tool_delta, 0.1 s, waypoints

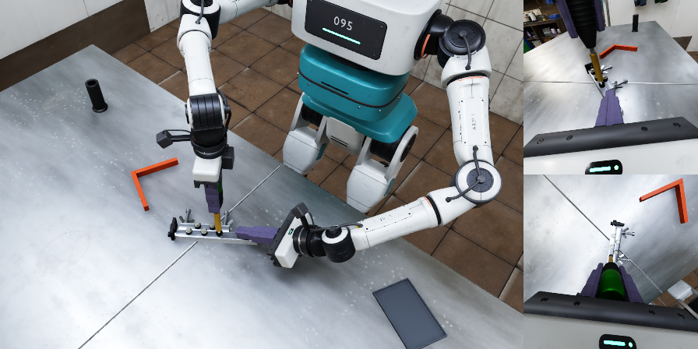R -96 799 605, 0 100 0, 8 0 100, 36. L -39 927 601, -79 46 40, 45 0 89, 0. Base. Camera 1723, 1 76 65, 100 -1 0

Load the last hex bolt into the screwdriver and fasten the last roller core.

R500500504501501501464 L500500500500501500500 B500500500
